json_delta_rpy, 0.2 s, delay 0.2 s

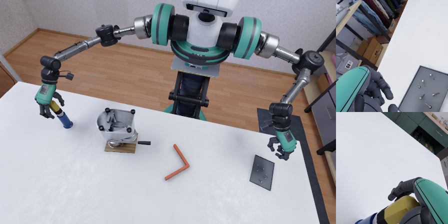R 518 -606 137, 1 1 -100, 99 -12 1, 62, tips 15 8 124, 24 85 126, 6 85 126, -10 40 66, -21 39 59. L 474 424 114, 0 0 -100, -71 -71 0, 1, tips 18 -35 106, 18 -59 108, 6 -43 74, -10 -40 66, -21 -39 59. Base. Camera 925 -6 851, -60 -9 -80, -22 97 5

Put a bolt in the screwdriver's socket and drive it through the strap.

{"right": {"position": {"x": -0.3, "y": 0.5, "z": -4.9}}}
